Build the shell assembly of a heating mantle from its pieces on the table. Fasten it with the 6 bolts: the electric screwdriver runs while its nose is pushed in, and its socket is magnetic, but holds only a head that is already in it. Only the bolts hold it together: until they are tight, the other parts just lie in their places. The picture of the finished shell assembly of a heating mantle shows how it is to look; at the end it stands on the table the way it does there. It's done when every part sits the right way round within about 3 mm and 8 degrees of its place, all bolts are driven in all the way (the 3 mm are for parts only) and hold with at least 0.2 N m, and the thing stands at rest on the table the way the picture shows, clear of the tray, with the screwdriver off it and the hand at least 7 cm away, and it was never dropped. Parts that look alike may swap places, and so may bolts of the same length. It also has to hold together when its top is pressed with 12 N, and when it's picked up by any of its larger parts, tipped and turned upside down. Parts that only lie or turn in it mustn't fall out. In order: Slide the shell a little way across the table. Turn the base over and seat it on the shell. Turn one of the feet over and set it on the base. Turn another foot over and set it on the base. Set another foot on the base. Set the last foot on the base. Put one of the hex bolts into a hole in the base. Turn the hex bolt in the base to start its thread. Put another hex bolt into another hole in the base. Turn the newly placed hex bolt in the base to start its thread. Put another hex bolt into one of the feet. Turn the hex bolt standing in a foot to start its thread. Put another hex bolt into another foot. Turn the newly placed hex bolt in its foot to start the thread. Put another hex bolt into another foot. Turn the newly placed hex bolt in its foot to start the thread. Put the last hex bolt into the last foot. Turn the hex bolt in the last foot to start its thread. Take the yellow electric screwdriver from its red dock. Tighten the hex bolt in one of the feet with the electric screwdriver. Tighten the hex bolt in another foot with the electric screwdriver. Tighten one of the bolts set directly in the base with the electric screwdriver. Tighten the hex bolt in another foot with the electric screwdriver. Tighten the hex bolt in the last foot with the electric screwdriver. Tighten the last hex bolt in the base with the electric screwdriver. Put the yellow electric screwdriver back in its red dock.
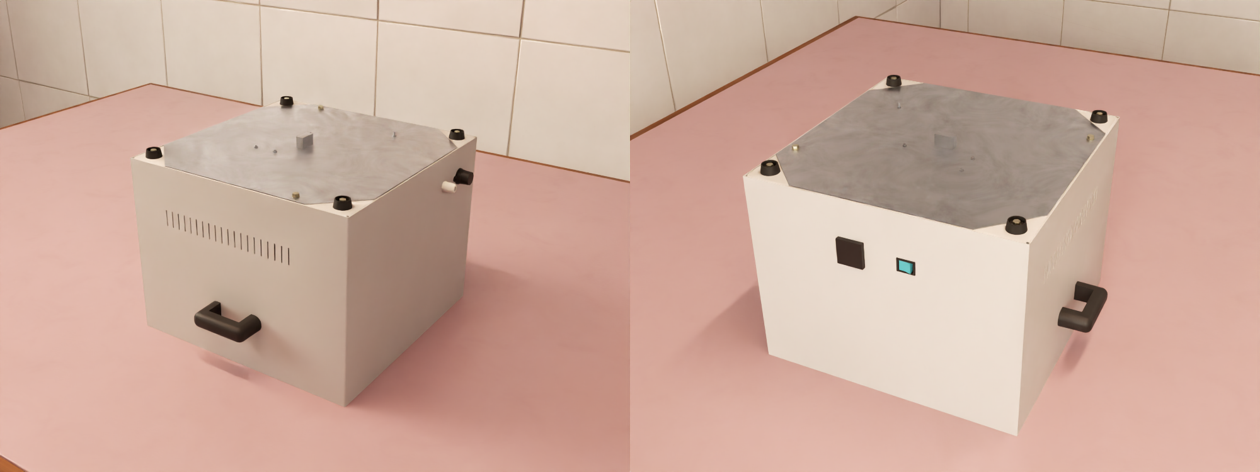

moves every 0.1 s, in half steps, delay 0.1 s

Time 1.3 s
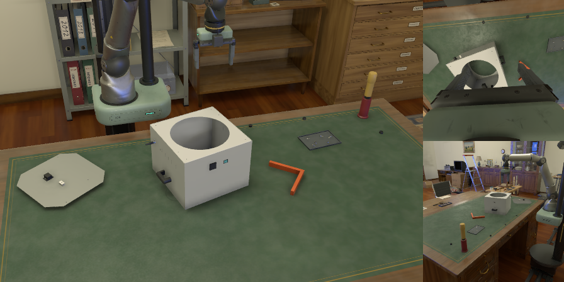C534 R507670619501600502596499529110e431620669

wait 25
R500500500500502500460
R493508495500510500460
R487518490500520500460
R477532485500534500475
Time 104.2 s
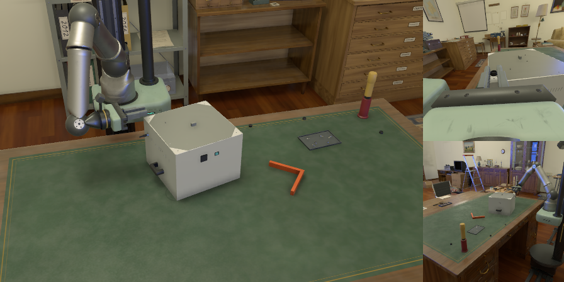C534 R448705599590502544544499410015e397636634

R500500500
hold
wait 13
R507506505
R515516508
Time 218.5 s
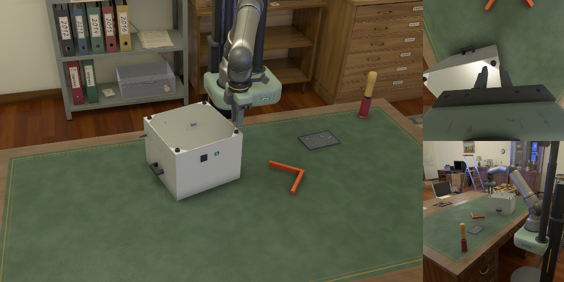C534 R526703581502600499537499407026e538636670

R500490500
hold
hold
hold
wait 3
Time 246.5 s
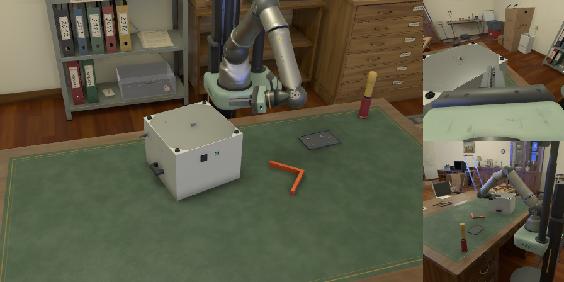C534 R521705618403519517516494598006e553636674

R453502506498500501500
R445502506
R444504508498498501500
R455508506
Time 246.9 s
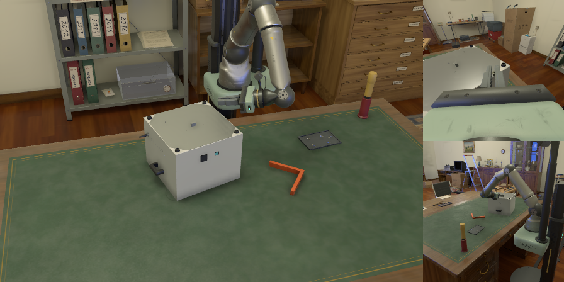C534 R510706619403518517516495598006e549634675

R473514505498500501500
R488514502
hold
hold
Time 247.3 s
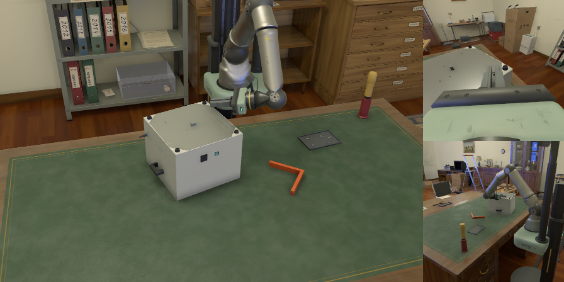C534 R505708620403518517516496599006e547634674

hold
R500500500e515502503
hold
hold
hold
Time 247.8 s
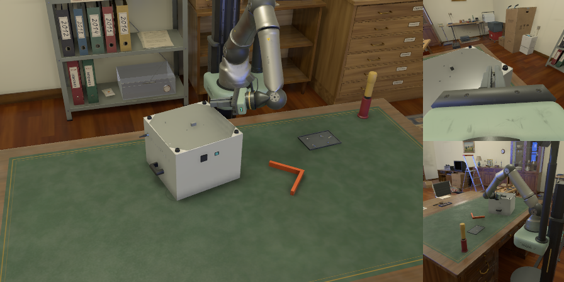C534 R505708620403518517516496599006e549634675

hold
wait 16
R500500500502500496500
hold
R500502500
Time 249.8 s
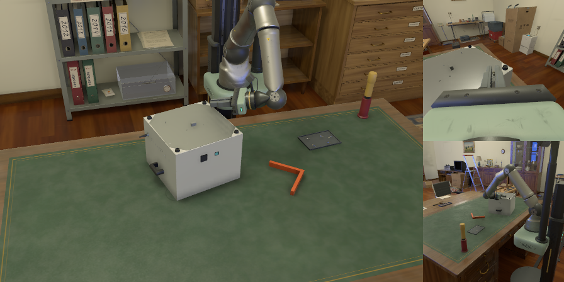C534 R505708620403519517516494599006e549634675

R500506500
R500506500
R500504500
R500504500
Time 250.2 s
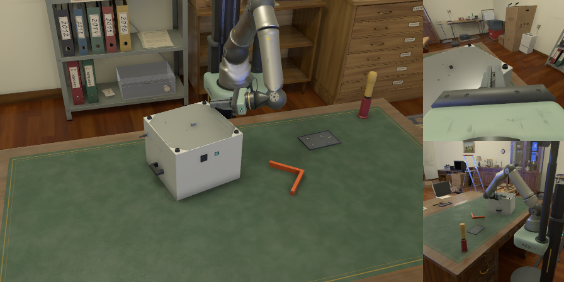C534 R505709620403519517516494599006e549634675

R500504500
hold
hold
hold
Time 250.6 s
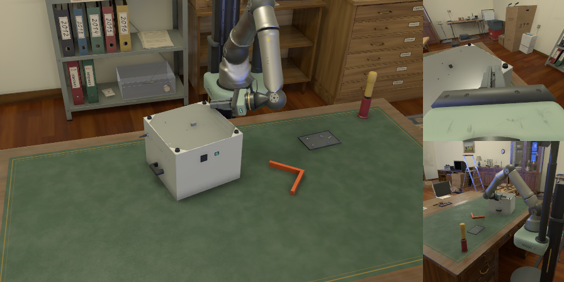C534 R505710620403519517516495599006e549635675

hold
Re513500503
hold
R500500500499500506500
R500502500501500510500
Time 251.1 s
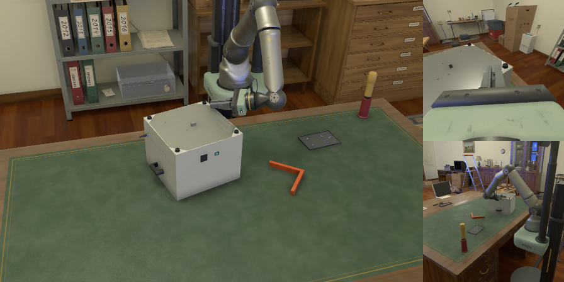C534 R505710620403518517516495599006e551635674

R500500500501500510500
R500500500501500507500
R500502500
R500504500
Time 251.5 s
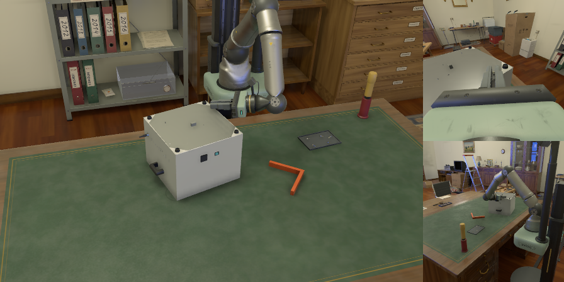C534 R505710620402513517516495599006e552637673

R498504501
R500504500
R500502500
hold
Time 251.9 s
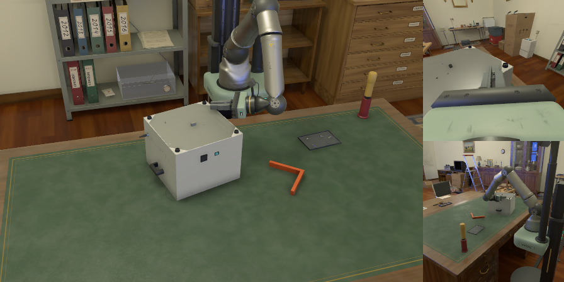C534 R505711620402513517516495599006e553637672

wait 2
Re511500504
R500500500500500500515
R500500500500500500507
hold
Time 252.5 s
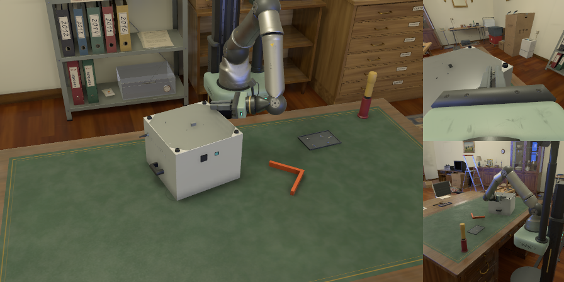C534 R505711620402513517516495599015e554637673

hold
R504500499
R510496499
R519490497
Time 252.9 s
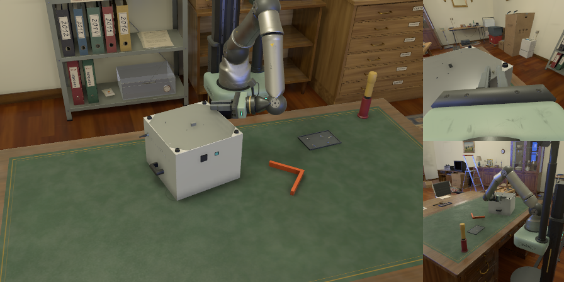C534 R505711620402513517516495599013e554637673

R525484495
R527482495
R524486498
R517490499
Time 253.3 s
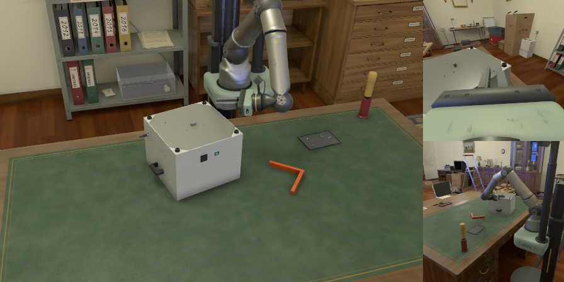C534 R511707620402513517516495599013e556637674

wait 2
R500500500
hold
Re514502504
hold
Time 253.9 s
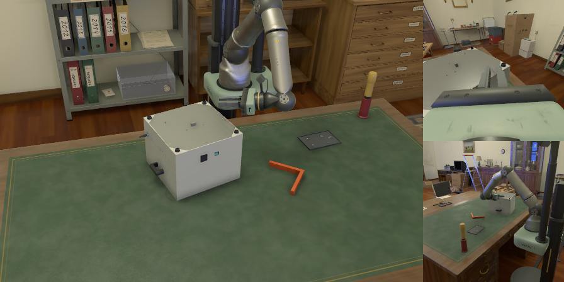C534 R512706619402513517516495599013e556636675

hold
hold
hold
hold
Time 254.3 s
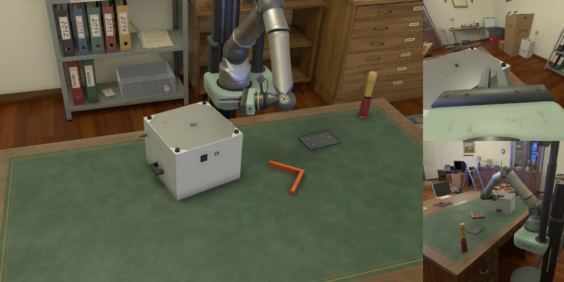C534 R512706619402513517516495599013e558637675

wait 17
R500500500499500498507
R499500498498500491500
R497498500497500481500
R496498501494500468500
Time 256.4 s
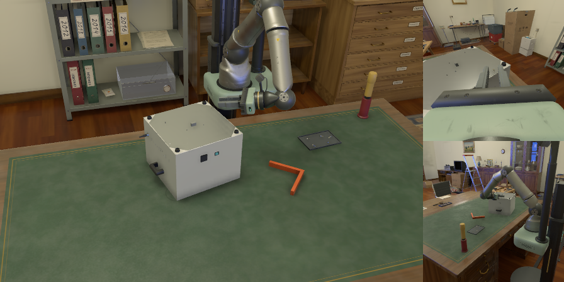C534 R512706619403517517516495599020e557636676

R493498501493502457500
R490498501492502450500
R490498501491502445500
R493498501491500442500
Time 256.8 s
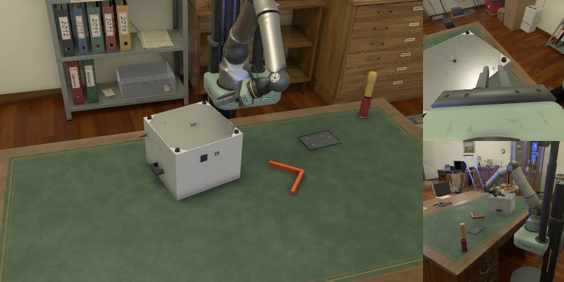C534 R510706619415550516516496599020e549628684

R492498499490500441500
R490498501490502441500
R490498501491502442500
R490498501490500444500
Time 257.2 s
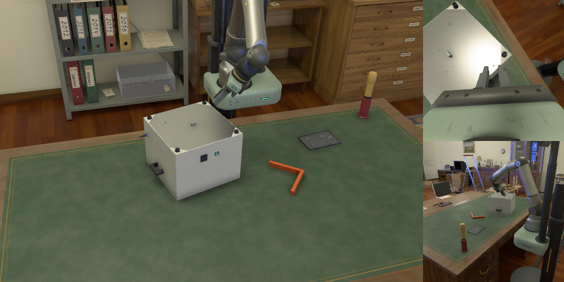C534 R508705620445583512515496599020e538620695

R490500501488500442500
R490500503491502445500
R491500502493500451500
R496500501493500464500
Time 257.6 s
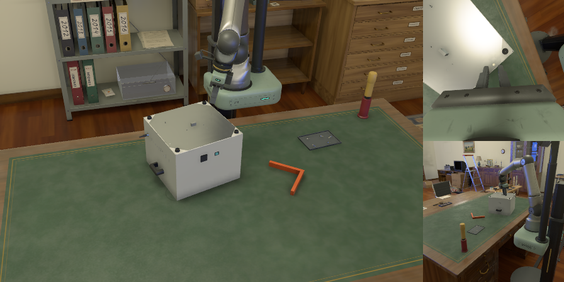C534 R506705620484599505514498599020e529617702

R496500501495500475500
hold
R498502501499500496500
hold
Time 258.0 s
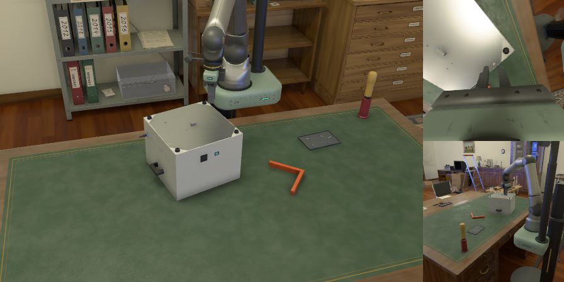C534 R506705620500600501514499599020e525617703

hold
hold
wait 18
R500500500500488500493
R500502500501454502500
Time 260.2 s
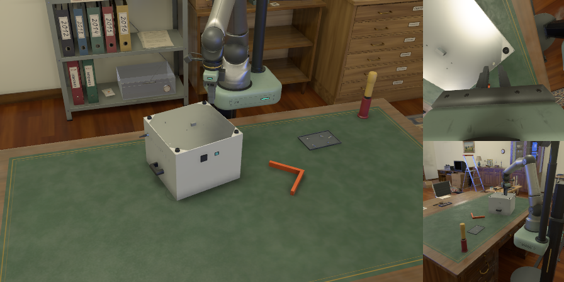C534 R505705620500600501514499599020e525617703

R500502500501424502500
R500502500500412500500
R500502500499412498500
R500506500502440496500
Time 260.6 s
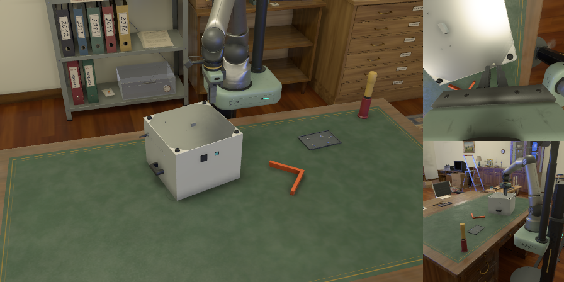C534 R505706620499600501465499594013e524617703

R498510501506478492500
R497514500508496488500
R497516500510500487500
R497514500508502488500
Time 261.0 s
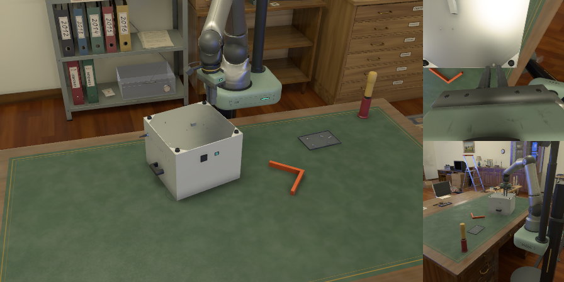C534 R505708620504600504441499581013e522618700

R500512500508502491500
R500508500505500493500
R500510500
R501510502
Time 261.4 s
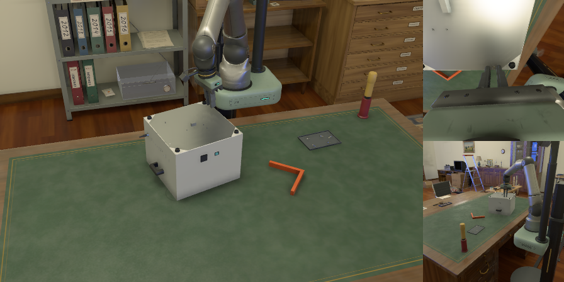C534 R504711620512599510441499581013e519621696

R501508502
R500504500
hold
hold
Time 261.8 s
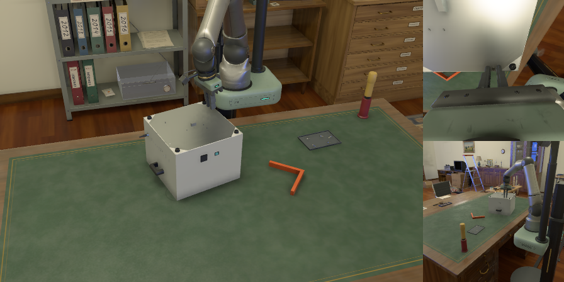C534 R505712620512599510441499581013e519621695

R500500500
hold
R500500500500500500497
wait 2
R500500500500500500497
hold
